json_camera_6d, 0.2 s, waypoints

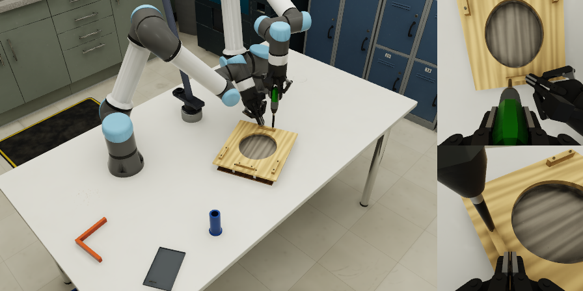R 183 -112 1844, 39 91 12, -81 40 -43, 1. L 234 -214 1722, 2 77 64, -85 -32 42, 30. Camera 1202, -3 -76 -65
{"right": {"position": [0.183, -0.112, 1.844], "rotation": [0.443, -0.069, -0.894, -0.808, 0.401, -0.432], "gripper": 0.001}, "left": {"position": [0.234, -0.214, 1.722], "rotation": [-0.524, 0.550, -0.650, -0.852, -0.319, 0.416], "gripper": 0.030}}

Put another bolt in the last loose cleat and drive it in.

{"right": {"position": [0.184, -0.110, 1.846], "rotation": [0.444, -0.066, -0.893, -0.808, 0.401, -0.431], "gripper": 0.006}, "left": {"position": [0.234, -0.214, 1.722], "rotation": [-0.523, 0.555, -0.647, -0.852, -0.317, 0.418], "gripper": 0.018}}
